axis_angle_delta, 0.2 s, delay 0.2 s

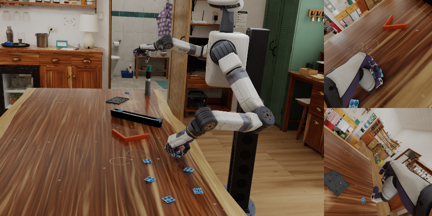R 561 -380 270, 46 -14 -88, 89 3 46, 26, tips 16 19 106, 17 76 107, 6 44 74, -10 40 66, -21 39 60. L 252 529 10, -1 -21 -98, -100 3 0, 0, tips 18 -37 106, 19 -57 107, 6 -44 66, -10 -42 58, -22 -40 53. Base. Camera 229 1787 574, 7 -96 -28, -99 -9 5

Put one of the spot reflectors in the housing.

right position: 0.0 0.0 0.0; gripper: 2.6; thumb: 0.0 0.1 0.0; index: 0.0 0.0 0.0; middle: 0.0 0.0 -0.1; ring: 0.0 0.1 0.0; little: 0.0 0.0 0.0
left position: -0.1 0.2 0.2; rotation: 0.69 -0.11 -0.72 16.8; thumb: 0.0 -0.3 -0.1; index: 0.0 0.2 -0.1; middle: 0.0 0.0 0.0; little: 0.0 0.0 0.0
base: 0.0 0.0 0.0
